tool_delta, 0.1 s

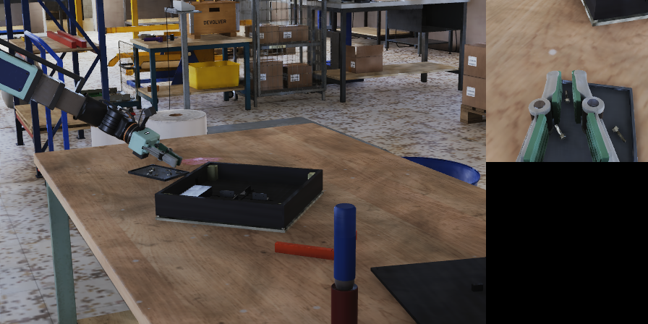R -203 542 2167, 79 41 -46, -50 0 -87, 10. Base. Camera 583, -1 25 97, 100 2 0

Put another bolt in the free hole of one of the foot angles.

R496501503500500500500
